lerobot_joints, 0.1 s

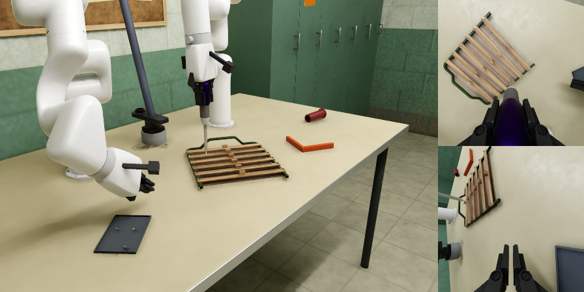R joints -11 13 -14 136 46 69 -89, 410 -339 75, -6 74 -67, 49 -56 -66, 6. L joints 59 7 -6 104 -4 67 68, 378 -78 259, 8 2 -100, 22 -98 0, 36. Camera 1127 -812 512, -64 68 -37, 73 68 -2
{"right_j1.pos": -10.8, "right_j2.pos": 12.8, "right_j3.pos": -14.1, "right_j4.pos": 136.1, "right_j5.pos": 46.4, "right_j6.pos": 69.2, "right_j7.pos": -88.9, "right_grip.pos": 7, "left_j1.pos": 59.2, "left_j2.pos": 6.5, "left_j3.pos": -5.6, "left_j4.pos": 104.5, "left_j5.pos": -3.9, "left_j6.pos": 67.2, "left_j7.pos": 67.9, "left_grip.pos": 40}

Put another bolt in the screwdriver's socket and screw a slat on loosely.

{"right_j1.pos": -8.6, "right_j2.pos": 11.5, "right_j3.pos": -15.5, "right_j4.pos": 135.8, "right_j5.pos": 45.0, "right_j6.pos": 64.7, "right_j7.pos": -66.9, "right_grip.pos": 9, "left_j1.pos": 56.7, "left_j2.pos": -0.3, "left_j3.pos": -7.1, "left_j4.pos": 113.3, "left_j5.pos": -4.5, "left_j6.pos": 64.8, "left_j7.pos": 63.8, "left_grip.pos": 0}
